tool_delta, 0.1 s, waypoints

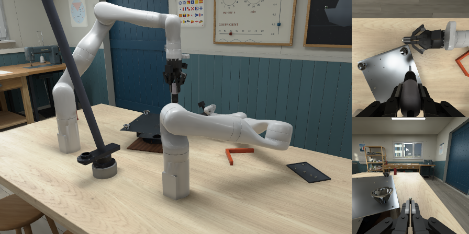R 52 507 1528, -79 9 60, 61 0 79, 2. L -13 317 1424, 0 100 0, 79 0 -61, 31. Camera 599, -1 31 95, 100 2 0

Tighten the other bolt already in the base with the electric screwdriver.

R499501500500500501499 L500500504499499500490
